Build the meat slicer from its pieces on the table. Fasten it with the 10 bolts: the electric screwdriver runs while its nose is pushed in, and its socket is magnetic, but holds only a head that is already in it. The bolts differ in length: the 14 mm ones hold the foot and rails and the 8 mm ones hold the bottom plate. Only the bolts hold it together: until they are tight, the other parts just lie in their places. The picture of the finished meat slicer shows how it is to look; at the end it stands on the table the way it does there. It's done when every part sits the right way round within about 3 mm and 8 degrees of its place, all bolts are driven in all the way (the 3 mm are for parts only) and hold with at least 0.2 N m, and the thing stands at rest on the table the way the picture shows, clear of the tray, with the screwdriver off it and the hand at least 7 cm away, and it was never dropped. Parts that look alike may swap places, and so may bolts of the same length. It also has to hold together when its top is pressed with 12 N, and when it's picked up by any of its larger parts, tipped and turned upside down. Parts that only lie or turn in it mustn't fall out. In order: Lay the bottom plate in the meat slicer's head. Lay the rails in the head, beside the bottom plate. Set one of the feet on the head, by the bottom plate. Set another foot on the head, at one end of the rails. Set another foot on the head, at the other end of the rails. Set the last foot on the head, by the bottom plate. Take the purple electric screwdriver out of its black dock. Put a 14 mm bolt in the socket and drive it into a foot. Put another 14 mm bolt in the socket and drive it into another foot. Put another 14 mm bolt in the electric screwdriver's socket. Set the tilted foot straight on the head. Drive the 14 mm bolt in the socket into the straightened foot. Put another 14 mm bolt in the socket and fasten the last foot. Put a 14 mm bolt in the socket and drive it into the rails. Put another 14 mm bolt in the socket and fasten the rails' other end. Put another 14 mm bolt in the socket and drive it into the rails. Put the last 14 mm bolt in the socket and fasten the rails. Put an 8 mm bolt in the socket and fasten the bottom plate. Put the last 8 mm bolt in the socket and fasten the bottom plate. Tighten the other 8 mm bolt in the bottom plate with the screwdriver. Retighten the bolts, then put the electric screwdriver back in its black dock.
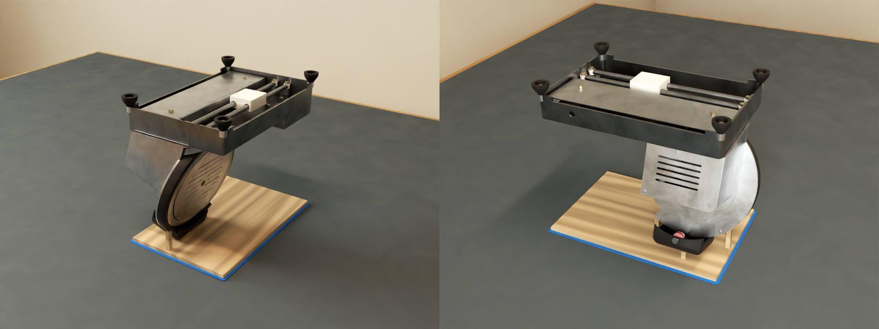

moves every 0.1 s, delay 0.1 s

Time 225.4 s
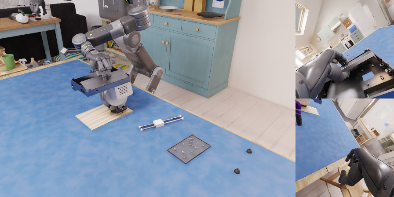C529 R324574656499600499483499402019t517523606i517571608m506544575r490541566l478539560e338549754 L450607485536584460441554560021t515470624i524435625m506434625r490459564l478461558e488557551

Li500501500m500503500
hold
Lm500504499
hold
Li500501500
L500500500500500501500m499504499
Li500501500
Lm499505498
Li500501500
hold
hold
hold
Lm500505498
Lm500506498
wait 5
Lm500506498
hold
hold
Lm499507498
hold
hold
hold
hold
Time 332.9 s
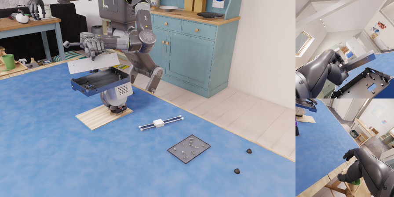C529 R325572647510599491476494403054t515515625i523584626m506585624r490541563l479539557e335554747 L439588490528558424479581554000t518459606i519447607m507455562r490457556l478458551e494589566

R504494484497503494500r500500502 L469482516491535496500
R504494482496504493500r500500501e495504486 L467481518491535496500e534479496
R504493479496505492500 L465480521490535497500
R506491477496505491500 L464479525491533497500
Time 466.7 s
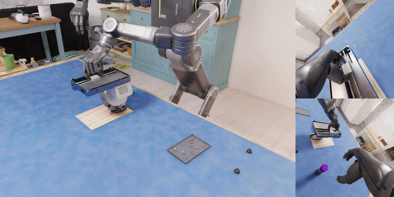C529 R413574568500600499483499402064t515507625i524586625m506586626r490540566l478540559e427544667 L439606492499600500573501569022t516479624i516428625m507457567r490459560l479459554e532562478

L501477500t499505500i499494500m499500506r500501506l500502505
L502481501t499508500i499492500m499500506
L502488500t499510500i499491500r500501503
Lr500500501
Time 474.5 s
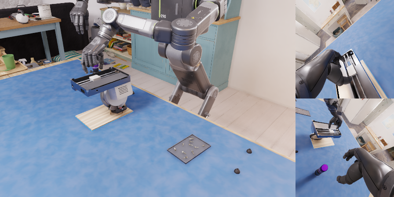C529 R413574568500600499483499402064t515507624i523587625m506585625r490540566l478540559e427544667 L439598492499600500573501569036t515488624i514418625m506457575r490460566l478461560e531557477

Rt500483499i494513499m499463461
Rt500486498i494512497m500475459
Ri498507498
Ri498504499m501497491
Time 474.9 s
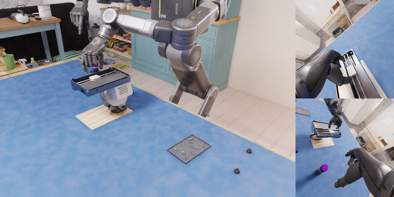C529 R413574568500600499483499402069t515490623i517603624m505545582r490540566l478540559e427544667 L439598492499600500573501569036t515488624i514418625m506457575r490460566l478461560e531557477

Rm501499495
hold
Rm500500497
hold
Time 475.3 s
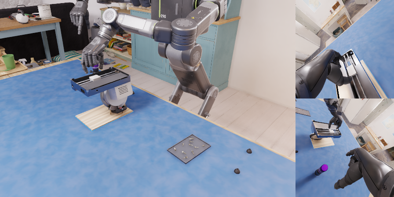C529 R413574568500600499483499402071t515488623i515606624m506543574r490540566l478540559e427544667 L439598492499600500573501569036t515488624i514418625m506457575r490460566l478461560e531557477

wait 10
R502500500t500508502i500492502
R501505500502498499500t500514502i500487502
R500512499505495498500t500515500i500484498
R497523499508491495500t500512495i500488494
R494533500510488492500t500510490i500489487
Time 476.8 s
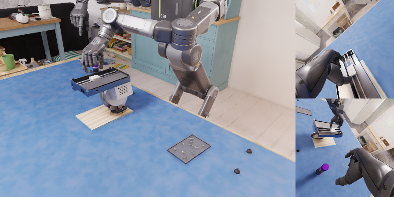C529 R413576568502600502486502401052t515501625i516592625m506543574r490540566l478540559e426545666 L439598492499600500573501569036t515488624i514418625m506457575r490460566l478461560e531557477

R491543503509486489500t501511484i501489485
R489549506507486487500t501509487i501490489
R487551510503489485500t501511492i501491495e497514490
R485551514498493484500t499502499i499500500
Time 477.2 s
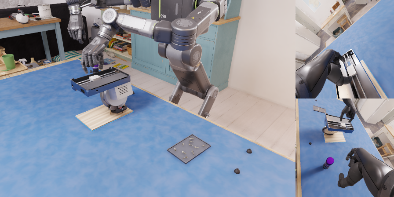C529 R410593569514598515505515401030t517515610i516576609m506543574r490540566l478540559e423551659 L439598492499600500573501569036t515488624i514418625m506457575r490460566l478461560e531557477

R484548519493498484500t500509497i501492497m500500497r500500498l501500499
R484547524490501485500t501516495i502487494r500500497l501500497
R485544529488504487500t502518493i503484493m500500497r500500497
R487541532488505491500t502512496i502490497m500500497r500500497l500500498
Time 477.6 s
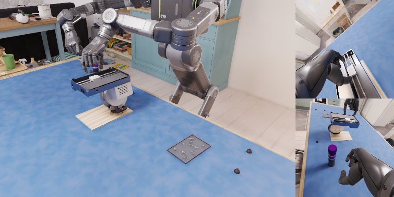C529 R404613576535593510513506401014t516526605i518567605m506543572r490540564l479540558e424557658 L439598492499600500573501569036t515488624i514418625m506457575r490460566l478461560e531557477

R490538537489507496500t499491503i498509505m500500502r500500502l500500502
R493535541492508502500t499487505m500500502r500500502l500499503
R498530544496509508500
R503526546499508514500m500500502r500500502
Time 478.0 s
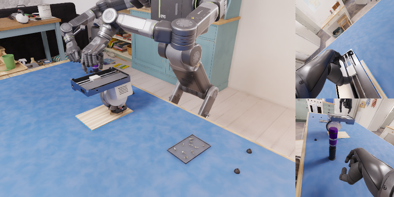C529 R399629590542590492504490401012t517528605i517567607m506543572r490540564l479539558e429560665 L439598492499600500573501569036t515488624i514418625m506457575r490460566l478461560e531557477

R507522546503507519500i500501500l500500501
R510520545506507522500
R511519539507506521500
R510518531507505518500
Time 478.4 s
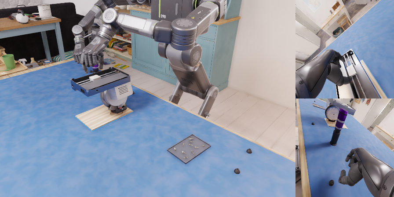C529 R400639608519598491495492400018t517523607i517570608m506543574r490540566l479539560e435547676 L439598492499600500573501569036t515488624i514418625m506457575r490460566l478461560e531557477

R507517520505503512500
R504515511503502507500
R502511505
R501507501501500501500
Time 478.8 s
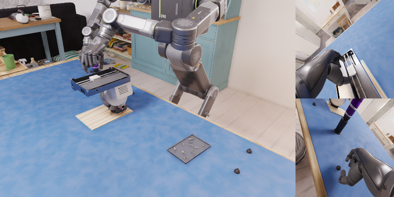C529 R402647618500600498491498400018t517523607i517571608m506543574r490540566l479539560e436540679 L439598492499600500573501569036t515488624i514418625m506457575r490460566l478461560e531557477

L501499500
hold
hold
hold
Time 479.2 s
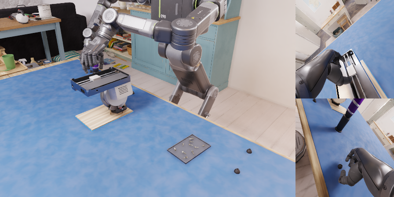C529 R402649619499600499491499400018t517523607i517571608m506543574r490540566l479539560e436541678 L439598492499600500573501569036t515488624i514418625m506457575r490460566l478461560e531557477

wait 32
R501501499
R501506499
R501511498
R501512498
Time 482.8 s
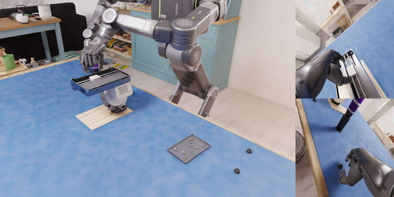C529 R402650618500600499491499400018t517523607i517571608m506543574r490540566l479539560e436543678 L439598492499600500573501569036t515488624i514418625m506457575r490460566l478461560e531557477

R502511498
R501508500
R502507500
R501505500
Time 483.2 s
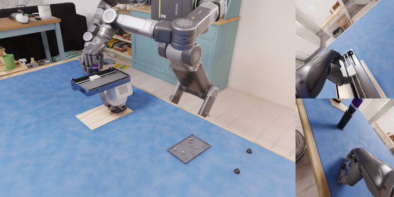C529 R402655618500600499491499400018t517523607i517571608m506543574r490540566l479539560e436547677 L439598492499600500573501569036t515488624i514418625m506457575r490460566l478461560e531557477

R501503499
R501502499
R501502500
hold
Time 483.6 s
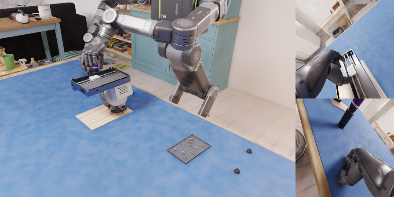C529 R402656618499600499491499400018t517523606i517570607m506543574r490540566l479539560e436548677 L439598492499600500573501569036t515488624i514418625m506457575r490460566l478461560e531557477

hold
Rt500502500i500499501
Ri500499500
Rt500504499i500497499m500500498r500501498l500501498
Rt500504499i500496499m500500497r500500497l501500497
Rm500500497r500500497l501500497
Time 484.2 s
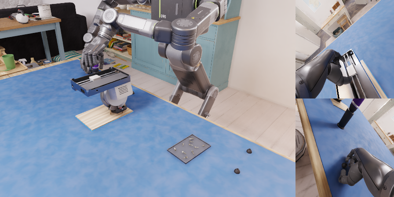C529 R402657618499600499491499400015t517525606i517568606m506543573r490540565l479539559e436549677 L439598492499600500573501569036t515488624i514418625m506457575r490460566l478461560e531557477

Rt500503500i500498500m500500497r500500497l501501497
Ri500498500m500500497r500500497l501500497
Rt500502500m500500497r500500497l500500498
Rt501502500i500498500m500500497r500500497l500500498
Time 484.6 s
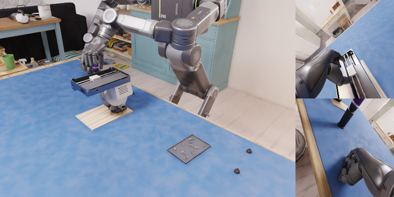C529 R402657618499600499491499400010t517529605i518565606m506543569r490540561l479540555e436549677 L439598492499600500573501569036t515488624i514418625m506457575r490460566l478461560e531557477

Rt501503500i500498500m500500497r500501497l500501498
Ri500498500m500500497
Ri500498500r500501498l500501499
Rt500502500i500498500m500501498r500501499l500501499
hold
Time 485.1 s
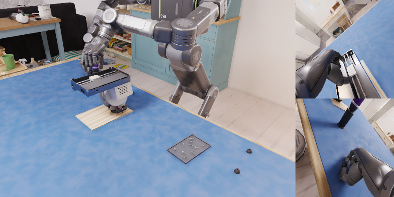C529 R402657618499600499491499400006t517532605i518563606m506544564r490541558l479541552e436549677 L439598492499600500573501569036t515488624i514418625m506457575r490460566l478461560e531557477

Rt500502500i500498501m500501499r499501499
Rr499501499
Rt500503500i500497500
hold
hold
Ri501497499
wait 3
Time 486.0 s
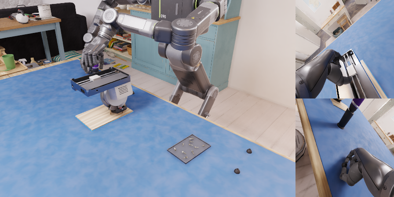C529 R402657618499600499491499400006t517532606i518562607m506545564r490542557l478541552e436549677 L439598492499600500573501569036t515488624i514418625m506457575r490460566l478461560e531557477

hold
hold
hold
hold
hold
Rt501503499
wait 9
Lt500502501i501497501m500500502
Lt500508501i503492502m499497517
Lt501514500i505482500m499478540
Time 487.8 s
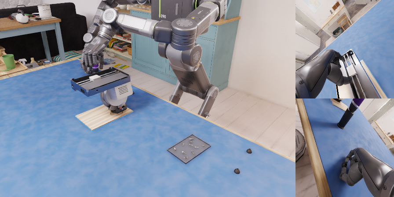C529 R402657618499600499491499400006t518532606i519562607m506545564r490542557l478541552e436549677 L439598492499600500573501569038t514490625i515416626m506457576r490460566l478461560e531557477

Lt501516499i507484499m500456544
Li504489499m501447532
Lt500509499i504496499m501462511
Lt500507498i502496499m501478501
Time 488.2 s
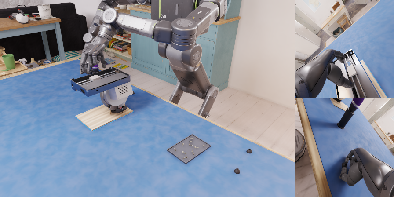C529 R402657618499600499491499400006t518532606i519562607m506545564r490542557l478541552e436549677 L439598492499600500573501569088t515506624i522397625m506409626r490460566l478461560e531557477

Lt500505499m501489499
hold
hold
hold
hold
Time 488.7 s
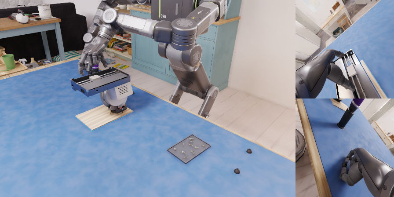C529 R402657618499600499491499400006t518532606i519562607m506545564r490542557l478541552e436549677 L439598492499600500573501569096t515513623i523394624m507394625r490460566l478461560e531557477

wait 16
R502499500 L501499500500500501500t500495501i500508501m500505500
R502496500 L502498499501500501500t500489501i500514501m500511500
R501491499i500496499 L504496498502500502500t500487501i500514500m500512500
R500484498 L506493497503500503500t500486500i500512500m500512500
R499476493500500499500t500504499 L507491496504501504500t500487500i500512500m500512500
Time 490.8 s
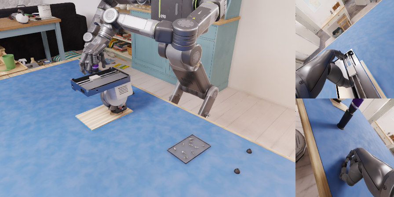C529 R402655618500600499491499400006t518532606i518562607m506545564r490542557l478541552e436548677 L440597492497600501573501569078t515501624i523409625m507405625r490460566l478461560e532557476

R498470486500501495500 L508490496505501504500t500487500i500513500m500512500
R496466476501502491500 L508490495505500505500t500487500i500512500m500512500
R494464467502503488500 L508490496505500505500t500488500i500505500m500512500
R494463460503505486500 L508490495505501505500i500505500m500505500
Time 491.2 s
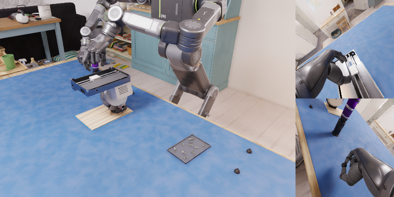C529 R401643611508600500489500401006t518532606i518562607m506545564r490542557l478541552e436543678 L442593491491599507573501568047t515485624i523424625m507420625r490460566l478461560e537558473

R494463456504506484500 L508489495506501505500t500498500m500505500e516498492
R495463455505506482500 L508489495506501505500t500502500i501500500m500501500
R497463455505507482500e485525475 L509488494506500506500t500497500i500502500m500504500r500500499l500499499
R500463455505508482500 L510488495507500506500t500491499i500504499m500505499r500500497l501499498
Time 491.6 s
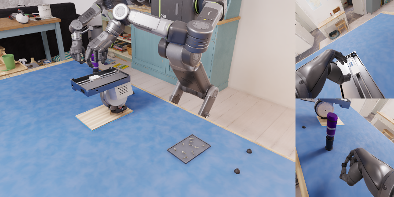C529 R400629594530595503483509402005t518533606i518562607m506545564r490542557l478541552e433551673 L445589489485598515574501567039t515481624i524427625m507426625r490460566l478461560e544558470

R503464455505509481500 L511486494508501507500t500489498i499506499m500506499l501499497
R506465455505510480500 L512485494508501508500t500501500i500499500m500499500r500500501l500500501
R509465455506511480500 L512485493508501508500
R512466456506512480500 L512485493508501508500m500497501
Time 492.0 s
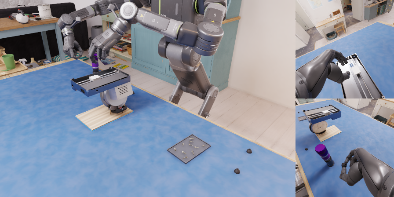C529 R401614576555584504475521406005t518533606i518562607m506545564r490542557l478541552e426559661 L448584487475594525574502567029t515474623i523430625m507429625r490460565l479461558e552559468

R515467456507513479500 L512484493508501508500
R518468457507514479500 L512485494508501508500
R521469458507515478500e491501471 L512485494508501507500t500501500
R523471459507515478500 L512485493508501507500
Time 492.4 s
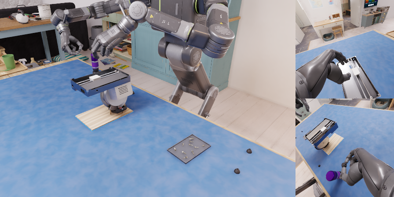C529 R408601558577564500467539414005t518533606i518562607m506545564r490542557l478541552e421563647 L452578485466587535575503566035t515478624i523428625m507427625r490460566l478461559e561561466

R525473460507516477500 L512484493508501508500
R527475460507516476500 L512485494509501508500
R529475460507516476500 L512485494509501508500
R530475459507516475500 L512485493508501508500
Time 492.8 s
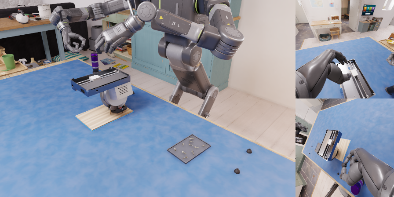C529 R418590542592537486466558426005t518533606i518562607m506545564r490542557l478541552e419564637 L456572483458578546575503566036t515479624i523428625m507428625r490460566l478461559e569562465

R531476459508516475500 L512485493508501508500
R532477459508516474500e499504483 L512485494508501508500
R533478460508516473500 L512485495508501508500
R532479460509516473500 L512485495509501508500
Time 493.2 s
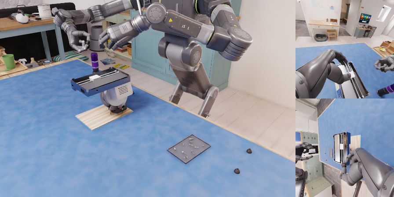C529 R431579524595506468475576440005t518533606i518562607m506545564r490542557l478541552e419566630 L460566480450568554576504565036t515479624i523428625m507428625r490460566l478461559e576563465

R532479459509515473500 L511485494509501508500
R533479458509515472500 L511485493509501508500
R533480457510515471500t500504498 L511485494508501508500e515501502
R531482460510514473500 L510486496508501508500
